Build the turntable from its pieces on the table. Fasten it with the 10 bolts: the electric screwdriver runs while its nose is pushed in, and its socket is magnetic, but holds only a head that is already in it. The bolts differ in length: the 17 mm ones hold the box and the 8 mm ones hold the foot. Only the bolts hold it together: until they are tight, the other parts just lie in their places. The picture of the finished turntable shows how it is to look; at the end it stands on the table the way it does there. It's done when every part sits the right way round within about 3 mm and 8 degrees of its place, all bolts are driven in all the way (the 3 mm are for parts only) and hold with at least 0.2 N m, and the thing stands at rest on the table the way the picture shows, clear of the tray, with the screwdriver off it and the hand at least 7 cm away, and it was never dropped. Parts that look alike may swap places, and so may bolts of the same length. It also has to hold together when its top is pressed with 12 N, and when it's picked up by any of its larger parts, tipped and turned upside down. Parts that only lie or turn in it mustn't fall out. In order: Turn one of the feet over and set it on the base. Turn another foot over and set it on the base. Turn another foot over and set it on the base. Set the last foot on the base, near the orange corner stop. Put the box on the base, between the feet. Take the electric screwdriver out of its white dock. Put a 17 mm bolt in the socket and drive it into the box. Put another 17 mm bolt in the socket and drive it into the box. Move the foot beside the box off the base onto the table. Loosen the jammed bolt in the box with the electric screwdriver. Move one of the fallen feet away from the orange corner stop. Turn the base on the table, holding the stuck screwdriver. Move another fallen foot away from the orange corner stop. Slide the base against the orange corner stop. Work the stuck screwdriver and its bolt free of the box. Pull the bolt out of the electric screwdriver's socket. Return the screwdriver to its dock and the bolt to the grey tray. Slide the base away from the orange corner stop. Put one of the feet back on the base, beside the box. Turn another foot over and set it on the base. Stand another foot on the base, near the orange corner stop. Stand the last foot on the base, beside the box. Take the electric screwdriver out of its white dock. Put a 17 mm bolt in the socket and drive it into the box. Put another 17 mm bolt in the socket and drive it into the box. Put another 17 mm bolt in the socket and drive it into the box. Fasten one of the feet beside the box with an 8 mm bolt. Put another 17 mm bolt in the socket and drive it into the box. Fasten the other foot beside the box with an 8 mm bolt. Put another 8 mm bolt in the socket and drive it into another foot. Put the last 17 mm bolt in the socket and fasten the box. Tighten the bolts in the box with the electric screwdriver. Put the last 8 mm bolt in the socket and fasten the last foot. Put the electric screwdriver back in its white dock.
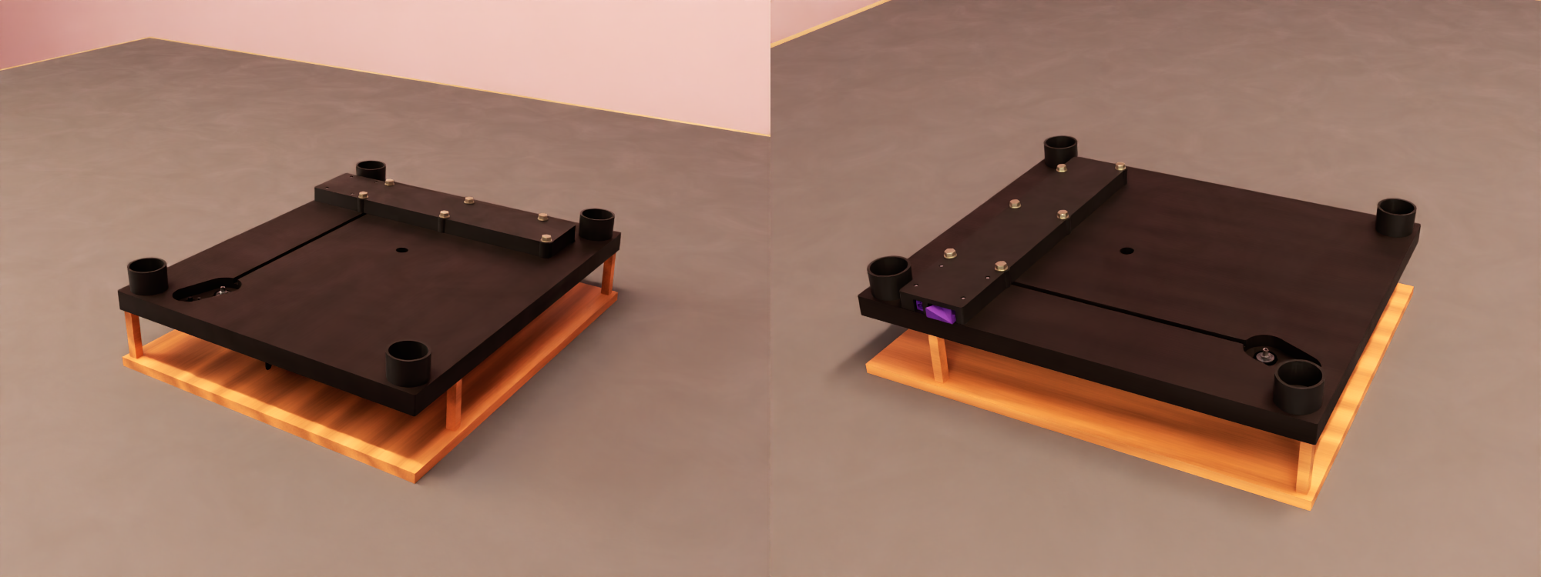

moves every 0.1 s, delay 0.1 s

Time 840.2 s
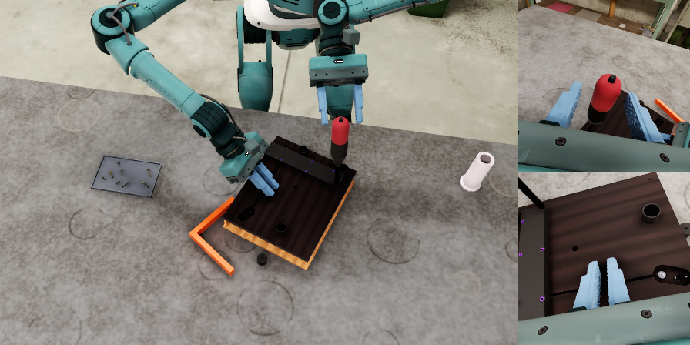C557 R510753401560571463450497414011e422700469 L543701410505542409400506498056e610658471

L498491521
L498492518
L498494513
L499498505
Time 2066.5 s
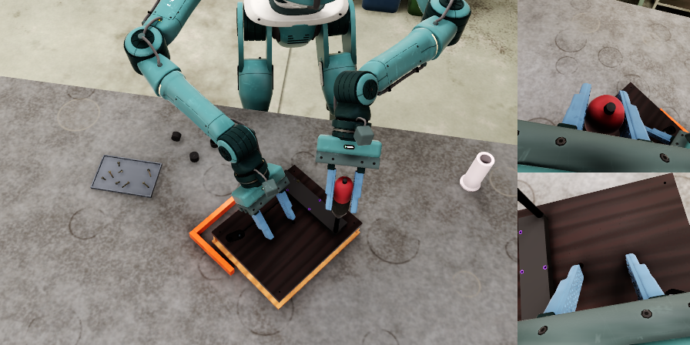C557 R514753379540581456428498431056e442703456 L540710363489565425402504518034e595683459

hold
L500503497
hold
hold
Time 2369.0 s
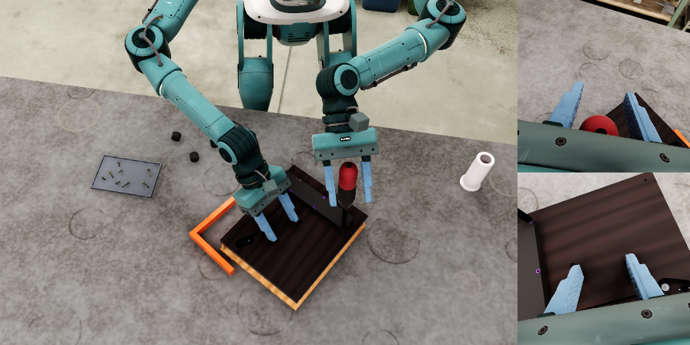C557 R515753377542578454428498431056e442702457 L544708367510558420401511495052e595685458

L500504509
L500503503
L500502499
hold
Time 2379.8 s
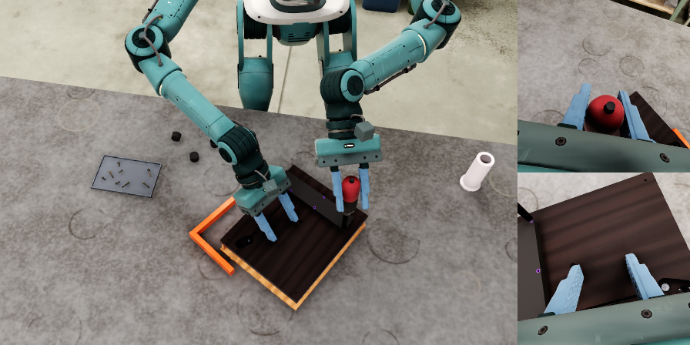C557 R515753377542578454428498431056e442702457 L545709363509563423400508495033e591685458

hold
hold
hold
hold
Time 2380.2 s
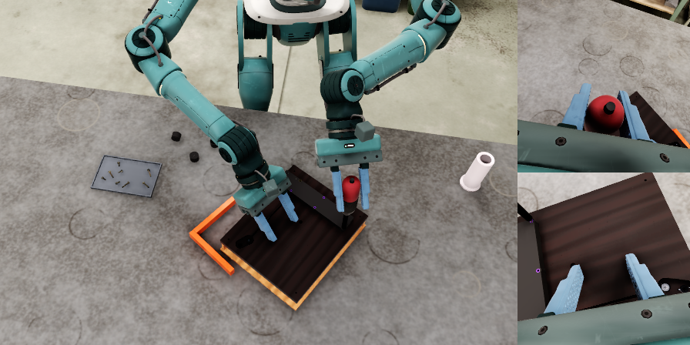C557 R515753377542578454428498431056e442702457 L546709363510564424400508494034e591685458

L500504497501500501500
hold
hold
hold
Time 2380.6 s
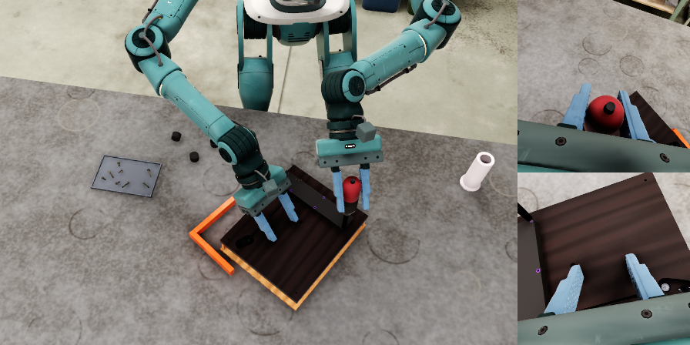C557 R515753378542578454428498431056e442702457 L545709363510563423401508494034e591685458

hold
hold
hold
hold
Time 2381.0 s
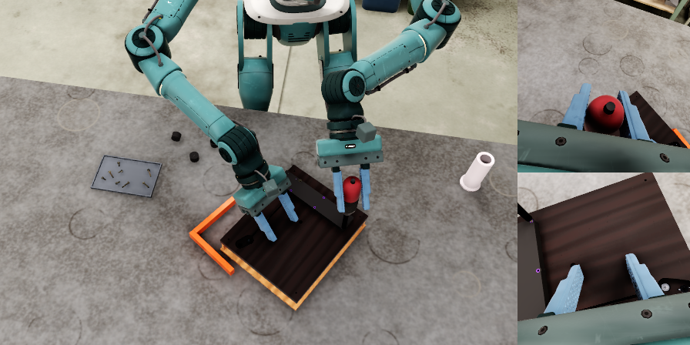C557 R515753378542578454428498431056e442702457 L546709363510564424400508494034e591685458

L500503498
hold
hold
hold
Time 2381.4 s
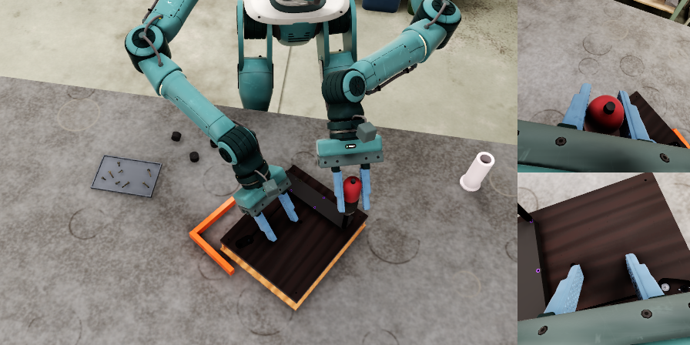C557 R515753378542578454428498431056e442702457 L546709363509564424400508494034e591685458

hold
hold
hold
L500503497501500501500
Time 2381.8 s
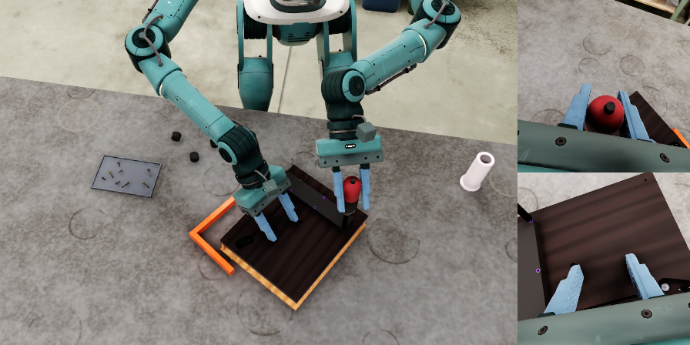C557 R515753378542578454428498431056e442702457 L546709363509564424400508494034e591685458

L502503497501500502500
L503503497501500502500
L505503496502500503500
L506503496502500503500
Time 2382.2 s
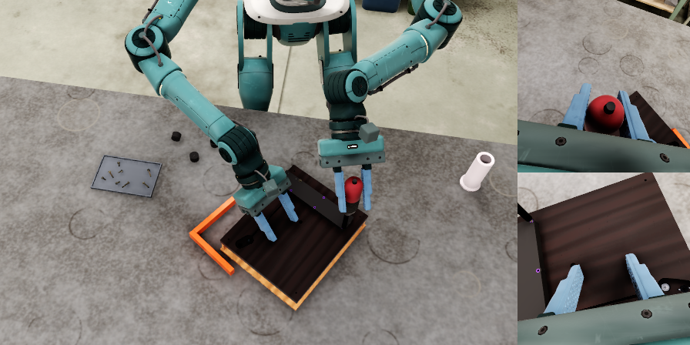C557 R515753378542578454428498431056e442702457 L547709362508565424400506495034e592685458

L507504495502499503500
L507503496502499503500
hold
L503502497
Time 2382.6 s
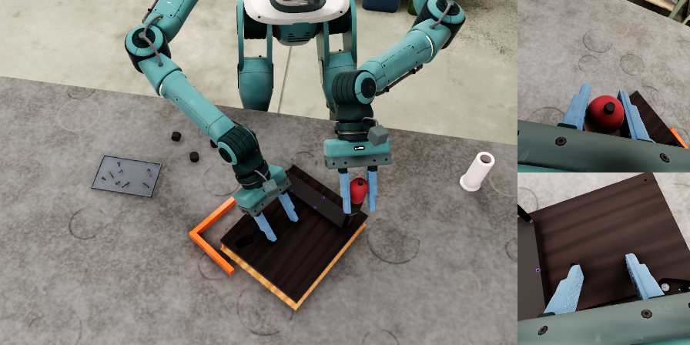C557 R515753378542578454428498431056e442702457 L548709362506567426400502494034e593685458

L502503497500500500500
L503502497
L502502497500501500500
L502503497
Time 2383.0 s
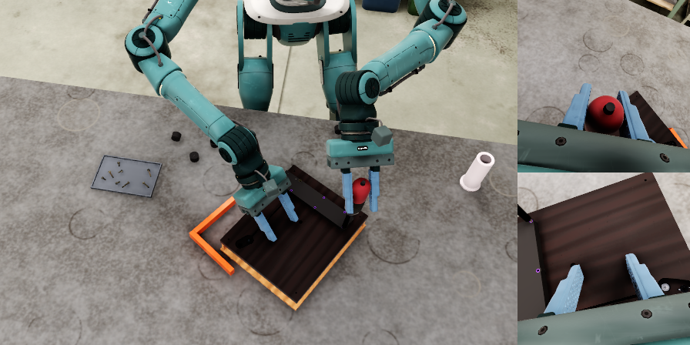C557 R515753378542578454428498431056e442702457 L549709362505567426400501494034e594685458

L502503498500500500500
L503503498
L503503498500500501500
L503503498
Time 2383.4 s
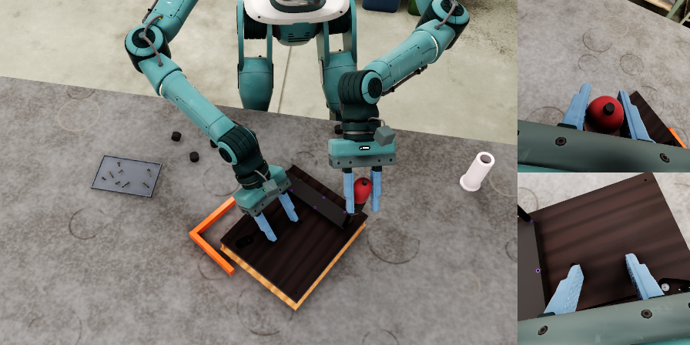C557 R515753378542578454428498431056e442702457 L550709362504567426400499494034e596685458

hold
L502503497
hold
hold
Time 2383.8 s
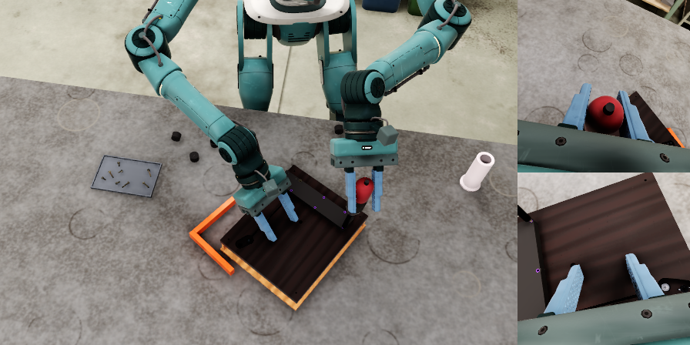C557 R515753378542578454428498431056e442702457 L550709362503567426400498494034e596686459

hold
hold
hold
hold
